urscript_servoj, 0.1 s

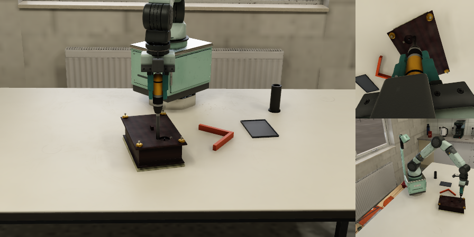R joints 40 40 -14 95 12 47 -13, 339 -426 222, 1 -1 -100, -71 -70 0, 30. Camera 1315 -1418 710, -62 69 -38, 74 68 2
servoj([0.7001, 0.6910, -0.2357, 1.6528, 0.2092, 0.8149, -0.2325])
rq_move(175)

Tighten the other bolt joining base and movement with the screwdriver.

servoj([0.7006, 0.7020, -0.2358, 1.6502, 0.2091, 0.8154, -0.2308])
rq_move(255)
